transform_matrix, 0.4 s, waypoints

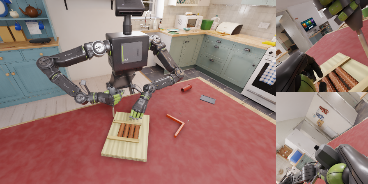R 356 -179 246, -26 97 2, 96 26 5, 0, tips 15 51 122, 16 60 124, 6 43 78, -10 38 74, -22 35 71. L 457 -154 92, 17 -42 -89, -64 64 -42, 3, tips 17 -34 107, 18 -60 108, 6 -44 74, -10 -40 66, -21 -39 59. Base. Camera 946 -368 681, -72 37 -58, 43 90 3
right matrix: -0.045 0.964 -0.260 0.356 -0.037 0.259 0.965 -0.179 0.998 0.053 0.024 0.246; gripper: 0.000; thumb: 0.015 0.051 0.122; index: 0.016 0.060 0.124; middle: 0.006 0.043 0.078; ring: -0.010 0.038 0.074; little: -0.022 0.035 0.071
left matrix: -0.749 -0.641 0.167 0.457 -0.642 0.640 -0.422 -0.154 0.163 -0.423 -0.891 0.092; gripper: 0.003; thumb: 0.017 -0.034 0.107; index: 0.018 -0.060 0.108; middle: 0.006 -0.044 0.074; ring: -0.010 -0.040 0.066; little: -0.021 -0.039 0.059
base: 0.000 0.000 0.000

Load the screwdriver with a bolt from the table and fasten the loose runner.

right matrix: -0.047 0.964 -0.260 0.356 -0.030 0.259 0.965 -0.179 0.998 0.053 0.017 0.246; thumb: 0.016 0.064 0.117; index: 0.018 0.049 0.120; middle: 0.006 0.042 0.073; ring: -0.010 0.040 0.066; little: -0.021 0.039 0.060
left matrix: -0.870 -0.474 0.133 0.459 -0.492 0.851 -0.182 -0.004 -0.027 -0.224 -0.974 0.083; gripper: 0.002; middle: 0.006 -0.043 0.073; ring: -0.010 -0.040 0.065
